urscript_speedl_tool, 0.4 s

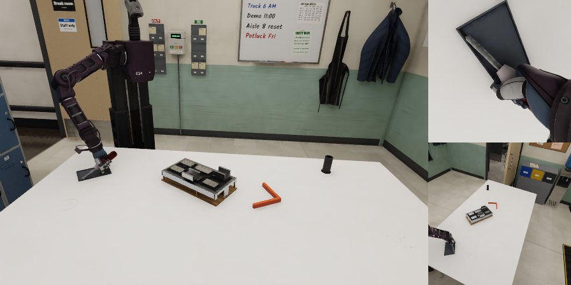R -500 649 1087, 64 66 -39, -35 71 61, 0, tips 30 53 86, 16 29 60, 5 28 60, -7 24 56, -18 24 55. Base. Camera 671, 1 41 91, 100 -2 0

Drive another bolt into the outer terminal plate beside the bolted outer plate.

speedl(in_tool([0.000, -0.005, 0.003, 0.19, 0.07, -0.01]), a=5)
rq_move(255)
set_thumb([0.000, 0.000, 0.000])
set_index([0.000, 0.000, 0.000])
set_middle([0.000, 0.000, 0.000])
set_ring([0.000, 0.000, 0.000])
set_little([0.000, 0.000, 0.000])
set_base([0.000, 0.000, 0.000])
